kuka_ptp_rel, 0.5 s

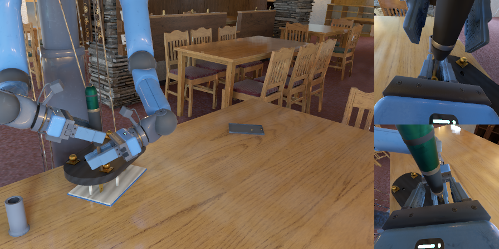R joints 14 9 94 66 -99 95, 512 -116 213, 15 89 -43, 99 -14 6, 62. L joints -17 22 56 72 -75 77, 516 -133 136, -9 -94 -33, -99 12 -9, 23. Torso joints 724. Base. Camera 1291 -403 573, -74 55 -38, 58 81 3

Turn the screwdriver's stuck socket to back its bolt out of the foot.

R: PTP_REL {A1 -0.01, A2 0.04, A3 -0.08, A4 -0.01, A5 0.02, A6 -0.01}
L: PTP_REL {A1 0.21, A2 2.46, A3 -3.69, A4 -0.65, A5 -3.09, A6 -2.39}
